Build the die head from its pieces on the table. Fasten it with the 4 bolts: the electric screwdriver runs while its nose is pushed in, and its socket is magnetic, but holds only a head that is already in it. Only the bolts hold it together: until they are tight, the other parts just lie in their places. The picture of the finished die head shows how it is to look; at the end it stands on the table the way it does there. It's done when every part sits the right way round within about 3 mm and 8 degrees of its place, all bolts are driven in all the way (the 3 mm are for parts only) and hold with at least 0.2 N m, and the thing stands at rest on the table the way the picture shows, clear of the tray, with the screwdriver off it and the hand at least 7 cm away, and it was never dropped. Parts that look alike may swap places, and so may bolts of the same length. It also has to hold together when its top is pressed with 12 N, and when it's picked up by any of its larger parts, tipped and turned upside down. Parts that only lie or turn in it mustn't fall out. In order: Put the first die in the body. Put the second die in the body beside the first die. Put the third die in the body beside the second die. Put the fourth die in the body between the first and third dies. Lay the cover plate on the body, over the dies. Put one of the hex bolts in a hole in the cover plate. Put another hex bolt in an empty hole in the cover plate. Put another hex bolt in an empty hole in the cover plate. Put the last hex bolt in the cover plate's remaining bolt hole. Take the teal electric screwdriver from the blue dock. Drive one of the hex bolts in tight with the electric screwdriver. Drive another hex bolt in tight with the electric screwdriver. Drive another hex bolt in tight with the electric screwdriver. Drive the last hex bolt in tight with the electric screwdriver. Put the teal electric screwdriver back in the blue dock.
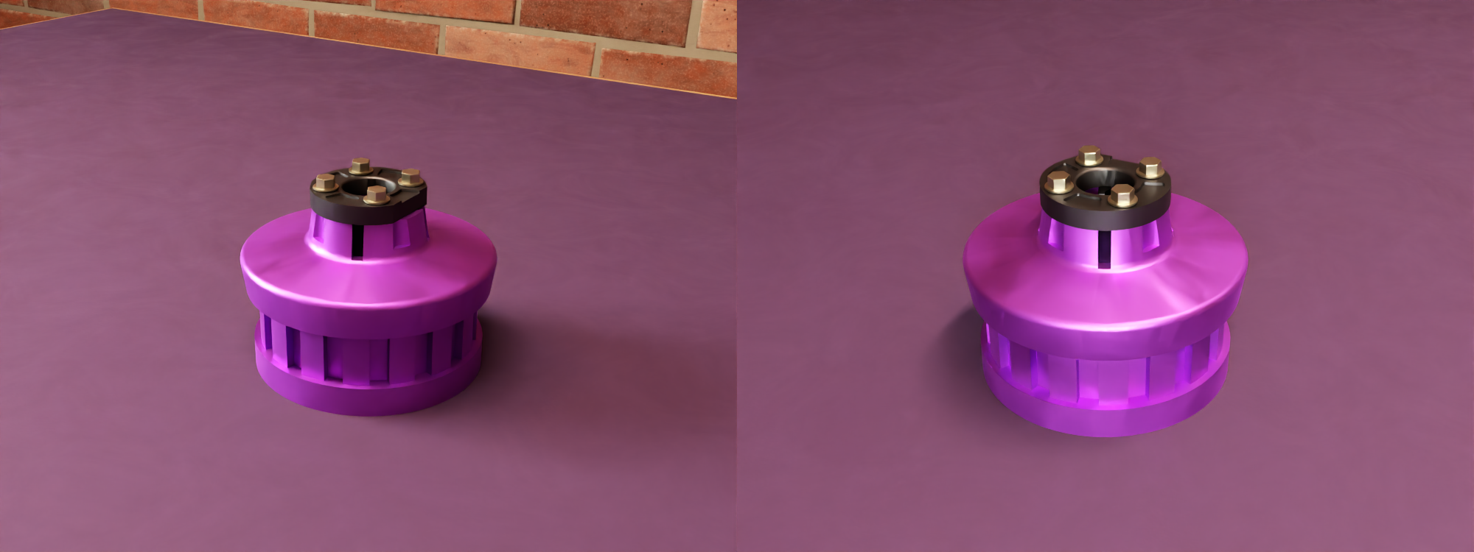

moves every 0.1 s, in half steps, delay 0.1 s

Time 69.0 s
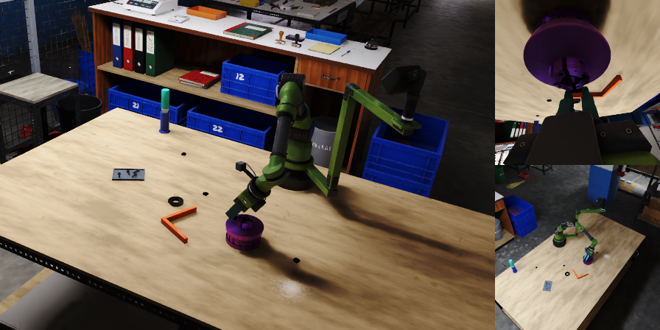C528 R504716575454584527450501414018e543624622

R513492494480500463500
R515492493479500461500
R510494494480500467500
R507492496485500476500
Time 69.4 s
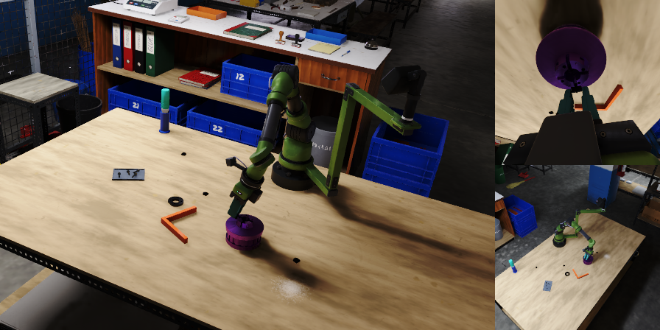C528 R506715574476596515450501414019e537620630

R503488498491500485500
R503486498492498486500
R508484498490498483500
R519490500485498472500
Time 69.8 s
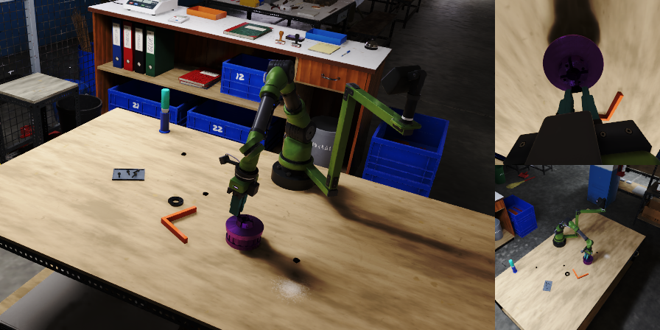C528 R507712573490599506450501413018e533618635

R525498503479498461500
R527502502477498462500
R524504502481496469500
R515504502488498479500
